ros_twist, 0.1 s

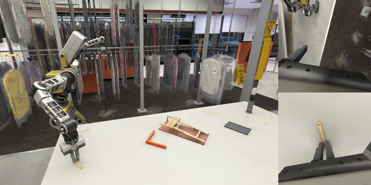R 132 -700 13, 0 0 -100, -87 -49 0, 10. L 361 439 416, 0 0 -100, -1 100 0, 110. Base. Camera 313 -1429 630, 23 91 -34, 97 -25 -2

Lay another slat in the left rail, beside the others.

right_twist: {linear: {x: -0.008, y: 0.002, z: 0.066}, angular: {x: 0.00, y: 0.00, z: 0.00}}
right_gripper: {position: 0.008}
left_twist: {linear: {x: 0.000, y: 0.000, z: 0.000}, angular: {x: 0.00, y: 0.00, z: 0.00}}
left_gripper: {position: 0.110}
cmd_vel: {linear: {x: 0.000, y: 0.000}, angular: {z: 0.00}}
